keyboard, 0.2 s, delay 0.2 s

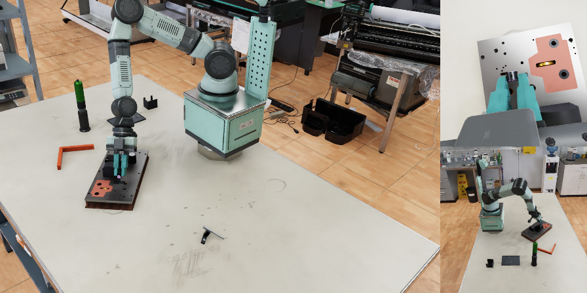R -299 845 1117, -1 82 -57, -100 2 4, 14. Camera 933, 3 54 84, 100 -5 0

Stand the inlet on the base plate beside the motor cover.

> f2 x7
